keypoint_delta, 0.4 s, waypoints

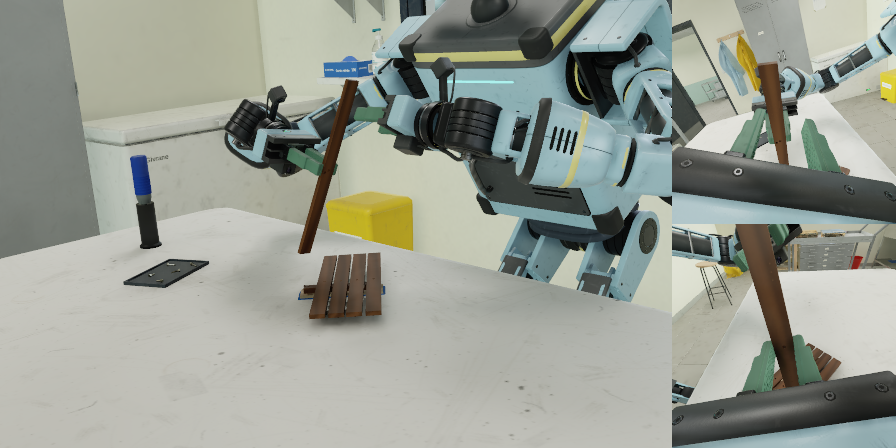R -42 241 1350, 64 31 -71, -69 -17 -70, 23. L 47 163 1291, -62 0 78, 68 50 54, 45. Base. Camera 453, -2 24 97, 100 8 0

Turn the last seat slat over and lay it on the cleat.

R493505468469567525498589561 L505494493500502500500501501 B500500500
